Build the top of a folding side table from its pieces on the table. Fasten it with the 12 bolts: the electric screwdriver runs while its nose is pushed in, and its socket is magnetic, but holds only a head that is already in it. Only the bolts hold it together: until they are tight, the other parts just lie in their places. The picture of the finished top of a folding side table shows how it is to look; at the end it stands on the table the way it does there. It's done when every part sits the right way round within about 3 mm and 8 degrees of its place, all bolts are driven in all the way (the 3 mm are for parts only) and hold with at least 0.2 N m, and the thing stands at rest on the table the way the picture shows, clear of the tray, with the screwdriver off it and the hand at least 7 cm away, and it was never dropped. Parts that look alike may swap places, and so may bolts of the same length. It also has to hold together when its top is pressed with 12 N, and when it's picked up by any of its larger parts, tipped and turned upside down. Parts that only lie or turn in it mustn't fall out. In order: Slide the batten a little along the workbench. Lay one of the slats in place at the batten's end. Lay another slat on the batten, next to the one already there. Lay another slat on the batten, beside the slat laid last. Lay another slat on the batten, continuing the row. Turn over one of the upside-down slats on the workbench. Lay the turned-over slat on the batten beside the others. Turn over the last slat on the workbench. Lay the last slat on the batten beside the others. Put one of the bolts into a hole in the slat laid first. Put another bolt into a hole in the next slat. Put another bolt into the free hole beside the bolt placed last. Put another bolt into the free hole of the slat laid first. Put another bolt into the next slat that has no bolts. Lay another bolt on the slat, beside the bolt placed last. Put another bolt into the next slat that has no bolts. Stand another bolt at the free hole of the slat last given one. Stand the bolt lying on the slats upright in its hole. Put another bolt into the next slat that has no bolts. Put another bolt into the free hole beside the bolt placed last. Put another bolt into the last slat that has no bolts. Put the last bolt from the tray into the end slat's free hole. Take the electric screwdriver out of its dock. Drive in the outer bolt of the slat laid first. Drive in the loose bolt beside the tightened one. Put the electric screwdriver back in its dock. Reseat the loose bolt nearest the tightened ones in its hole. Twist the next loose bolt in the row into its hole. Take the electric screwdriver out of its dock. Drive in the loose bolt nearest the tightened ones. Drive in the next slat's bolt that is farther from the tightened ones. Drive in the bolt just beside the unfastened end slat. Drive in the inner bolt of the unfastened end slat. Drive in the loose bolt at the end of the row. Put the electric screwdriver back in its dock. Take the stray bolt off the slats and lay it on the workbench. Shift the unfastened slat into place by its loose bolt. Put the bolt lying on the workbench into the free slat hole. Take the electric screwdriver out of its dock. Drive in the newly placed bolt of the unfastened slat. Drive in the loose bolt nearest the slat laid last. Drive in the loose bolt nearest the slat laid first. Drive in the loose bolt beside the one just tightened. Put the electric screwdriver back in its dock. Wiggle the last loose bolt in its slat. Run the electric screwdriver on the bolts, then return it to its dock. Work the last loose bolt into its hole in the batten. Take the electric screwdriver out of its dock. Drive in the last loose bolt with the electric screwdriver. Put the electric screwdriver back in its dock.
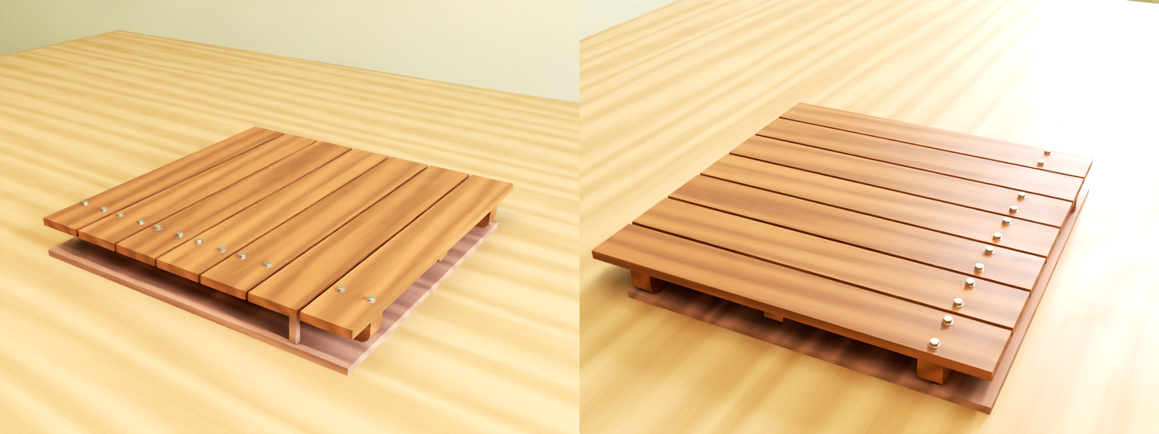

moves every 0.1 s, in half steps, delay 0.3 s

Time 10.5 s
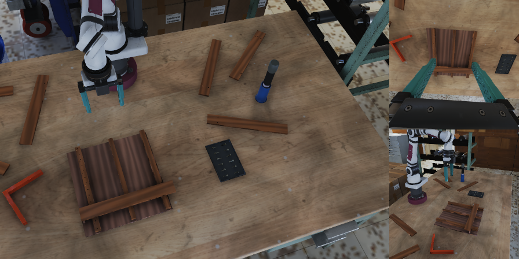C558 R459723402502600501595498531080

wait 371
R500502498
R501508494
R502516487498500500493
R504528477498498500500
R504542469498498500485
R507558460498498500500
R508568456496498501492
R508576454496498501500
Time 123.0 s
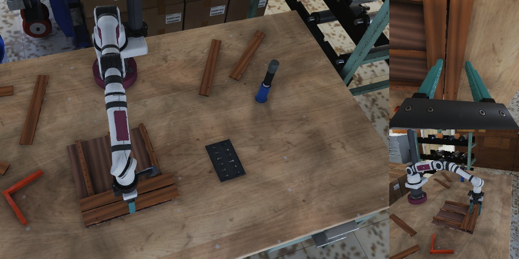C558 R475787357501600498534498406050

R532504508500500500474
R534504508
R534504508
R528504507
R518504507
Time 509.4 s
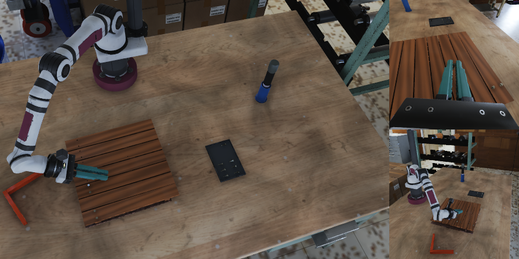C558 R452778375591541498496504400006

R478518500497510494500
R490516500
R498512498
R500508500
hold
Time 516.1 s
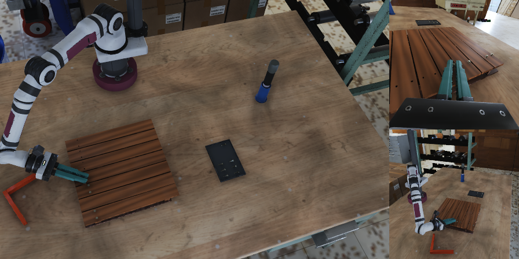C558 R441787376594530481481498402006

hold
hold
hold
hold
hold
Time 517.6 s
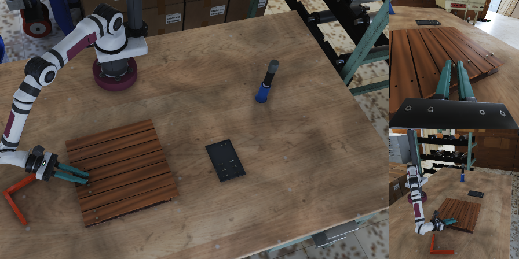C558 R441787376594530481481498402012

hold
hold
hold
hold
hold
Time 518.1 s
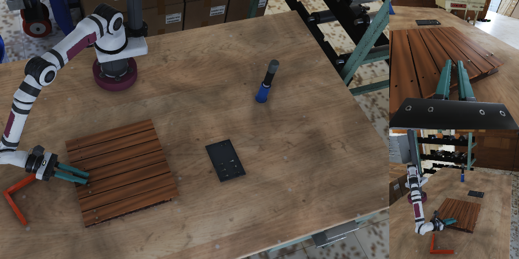C558 R441787376594530481481498402012

hold
hold
hold
hold
hold
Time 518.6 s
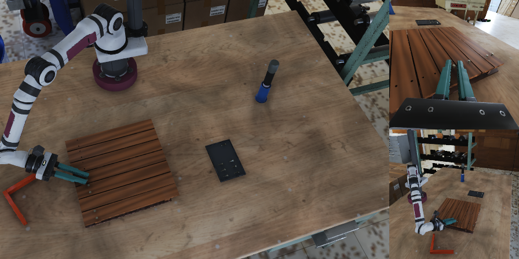C558 R441787376594530481481498402012

hold
hold
hold
hold
hold
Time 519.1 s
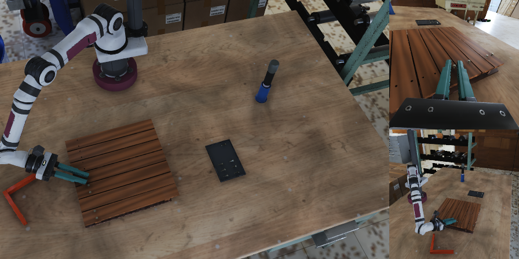C558 R441787376594530481481498402012

hold
hold
hold
hold
hold
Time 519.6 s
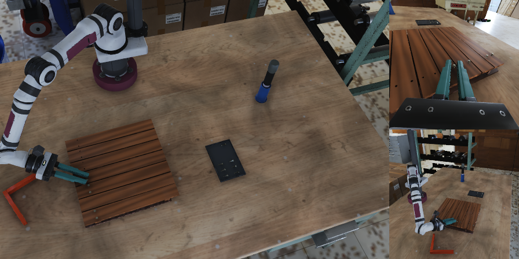C558 R441787376594530481481498402012

hold
hold
hold
hold
hold
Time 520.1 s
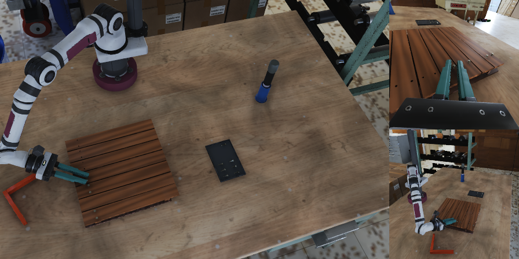C558 R441787376594530481481498402012

hold
hold
hold
hold
hold
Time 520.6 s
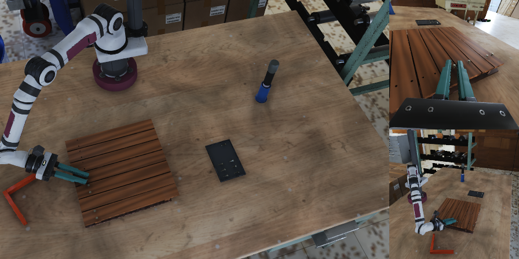C558 R441787376594530481481498402012

hold
hold
hold
hold
hold
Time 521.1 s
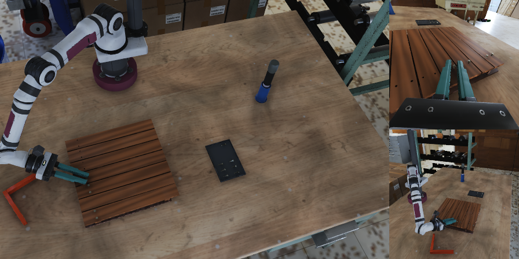C558 R441787376594530481481498402012

hold
hold
hold
hold
hold
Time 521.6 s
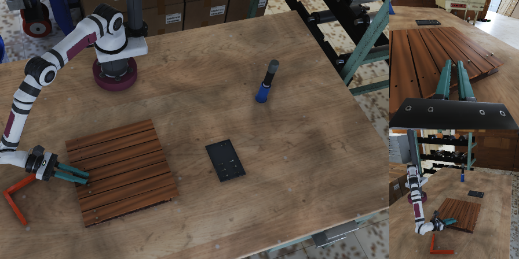C558 R441787376594530481481498402012

hold
hold
R500496500
R502490500
R508486499502498502500
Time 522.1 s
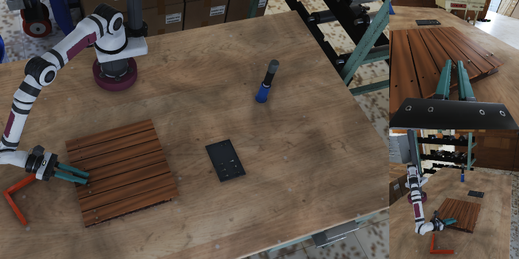C558 R441787376594530481481498402012

R518482499505494503500
R535480500508486509500
R553482501511480514505
R571484501516476520500
R586488505519472525503
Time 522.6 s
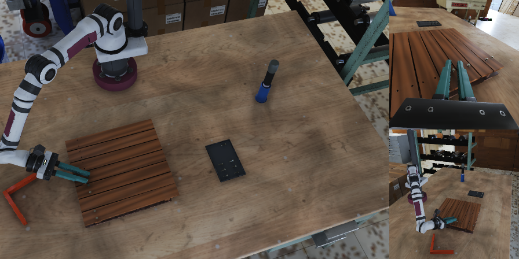C558 R444784376594532485484500401012

R595490507518470529500
R597490509518470533500
R596492511515472536500
R594494515511474537503
R593496520509476539500
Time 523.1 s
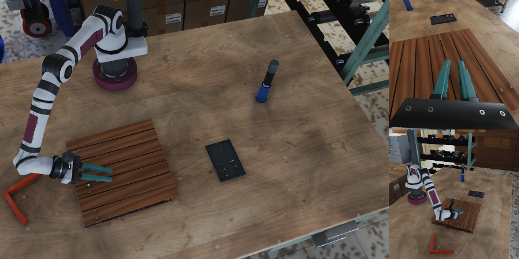C558 R465781378584553514508514401015

R593498522507478539500
R594502524501480540500
R592504526497482541500
R592506528495484540500
R591508530492486536503
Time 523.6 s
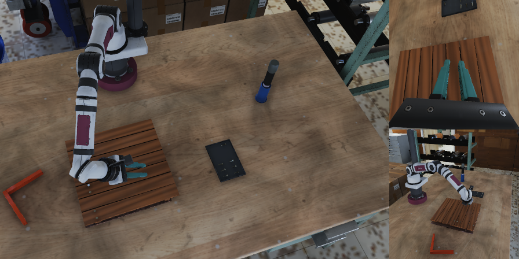C558 R491780383553577536522529407018

R587510533488486535500
R586510535486488533504
R584512540483490531500
R585516544481490530500
R584518546478488526500
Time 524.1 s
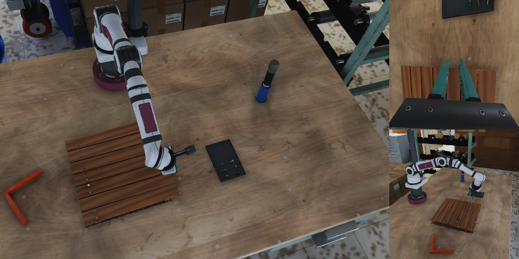C558 R515782392516592535525530408022

R584518548476490523500
R580518549473490519500
R576518551475490517500
R570518550476492513500
R561522548477492508500
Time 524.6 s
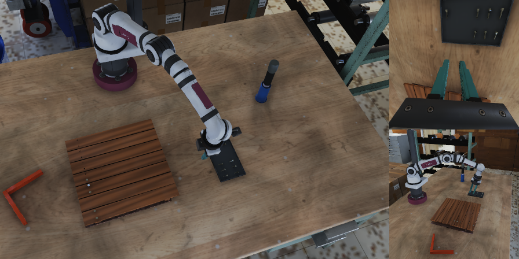C558 R537786405488598515527518405022

R548522538481492506500
R536520528486494502500
R521516516
R512512508498500498500
hold
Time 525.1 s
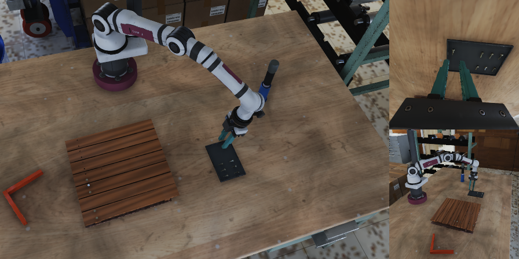C558 R553792417478597493534501406022

hold
R500500500500500500500
hold
hold
hold
